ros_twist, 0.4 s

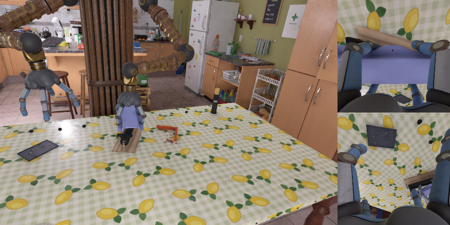R 584 -367 987, 0 11 -99, 0 99 11, 188, tips 0 -104 179, 146 0 158, 0 104 179, -146 0 158. L 561 -6 857, 0 -3 -100, 81 59 -1, 120, tips 0 76 178, 61 1 177, -3 -64 178, -65 -3 178. Base. Camera 1577 -231 1394, -83 37 -42, 38 92 6

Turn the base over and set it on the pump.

right_twist: {linear: {x: -0.011, y: 0.203, z: 0.014}, angular: {x: 0.64, y: 0.00, z: 0.00}}
right_gripper: {position: 0.159}
right_thumb: {thumb_x: 0.000, thumb_y: 0.024, thumb_z: 0.000}
right_index: {index_x: 0.000, index_y: 0.000, index_z: 0.000}
right_middle: {middle_x: 0.000, middle_y: -0.039, middle_z: 0.001}
right_ring: {ring_x: 0.000, ring_y: 0.000, ring_z: 0.000}
left_twist: {linear: {x: 0.004, y: 0.062, z: 0.098}, angular: {x: -0.67, y: 0.02, z: 0.07}}
left_gripper: {position: 0.105}
left_thumb: {thumb_x: -0.003, thumb_y: 0.000, thumb_z: -0.001}
left_index: {index_x: 0.000, index_y: -0.002, index_z: 0.000}
left_middle: {middle_x: 0.003, middle_y: 0.000, middle_z: 0.000}
left_ring: {ring_x: 0.000, ring_y: 0.000, ring_z: 0.000}
cmd_vel: {linear: {x: 0.000, y: 0.000}, angular: {z: 0.002}}
